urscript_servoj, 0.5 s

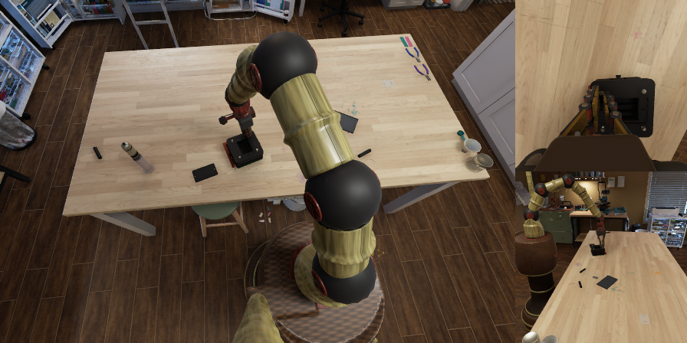R joints -20 32 30 84 -14 31 104, 630 176 90, 10 -10 -99, -95 -30 -6, 8. Torso joints 257. Base. Camera 40 189 965, 41 -4 -91, -9 -100 0
servoj([-0.3407, 0.5544, 0.5239, 1.4667, -0.2434, 0.5432, 1.8162])
rq_move(240)
set_torso([0.257])
set_base([0.000, 0.000, 0.0000])

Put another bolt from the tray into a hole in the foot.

servoj([-0.3406, 0.5531, 0.5250, 1.4681, -0.2434, 0.5396, 1.8164])
rq_move(210)
